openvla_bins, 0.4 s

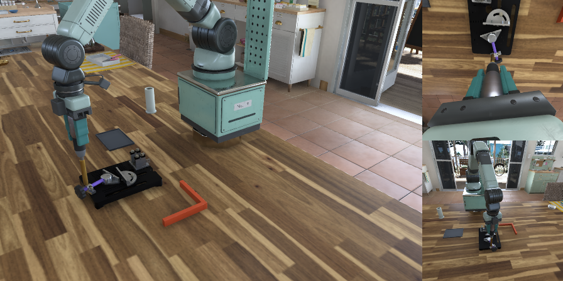R -349 -8 900, -2 89 46, 74 32 -58, 34. Camera 613, 1 -88 -47

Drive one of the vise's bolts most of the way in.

128 128 128 128 128 128 0
